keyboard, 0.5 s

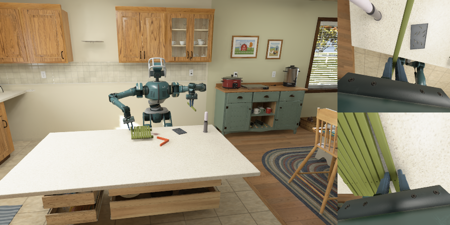R -381 766 1995, 20 98 4, -97 20 -15, 23. L 237 557 2117, 0 100 0, -99 0 -17, 10. Base. Camera 1568, 0 29 96, 100 0 0

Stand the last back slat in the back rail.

R> d4 r2 i1 l7 L> x10
